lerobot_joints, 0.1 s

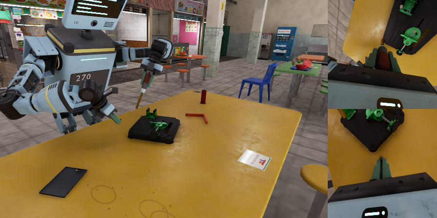R joints 79 44 -53 103 -95 73 -33, 524 -140 140, 10 58 -81, 99 -17 0, 4. L joints 120 37 -83 99 112 -83 4, 483 94 273, -12 -38 -92, 84 45 -30, 30. Torso joints 413. Base. Camera 1229 -688 529, -58 74 -35, 78 63 3
{"right_j1.pos": 79.1, "right_j2.pos": 43.6, "right_j3.pos": -53.1, "right_j4.pos": 102.7, "right_j5.pos": -94.6, "right_j6.pos": 73.3, "right_j7.pos": -33.1, "right_grip.pos": 3, "left_j1.pos": 120.5, "left_j2.pos": 36.9, "left_j3.pos": -82.7, "left_j4.pos": 99.2, "left_j5.pos": 111.7, "left_j6.pos": -82.8, "left_j7.pos": 4.1, "left_grip.pos": 27, "t1.pos": 413.2, "forward.pos": 0.0, "left.pos": 0.0, "turn_left.pos": 0.0}

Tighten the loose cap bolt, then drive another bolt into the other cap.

{"right_j1.pos": 79.4, "right_j2.pos": 43.7, "right_j3.pos": -52.9, "right_j4.pos": 103.0, "right_j5.pos": -94.4, "right_j6.pos": 73.6, "right_j7.pos": -32.9, "right_grip.pos": 0, "left_j1.pos": 117.1, "left_j2.pos": 32.9, "left_j3.pos": -80.6, "left_j4.pos": 92.0, "left_j5.pos": 114.2, "left_j6.pos": -76.6, "left_j7.pos": 6.1, "left_grip.pos": 1, "t1.pos": 411.3, "forward.pos": 0.0, "left.pos": 0.1, "turn_left.pos": 0.0}
